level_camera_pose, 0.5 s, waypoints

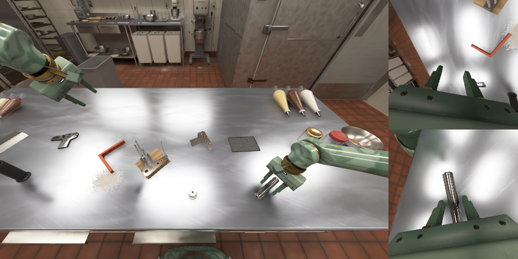R 306 543 198, -29 94 -19, -54 0 84, 42. L -381 250 401, 0 87 49, -50 42 -75, 50. Base. Head 0 46. Camera 563, 0 72 69, 100 0 0
R576636299471594481446500584042 L405562350500587549450542425050 B500500500 E500500

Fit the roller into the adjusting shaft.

R576636299471594481446500584000
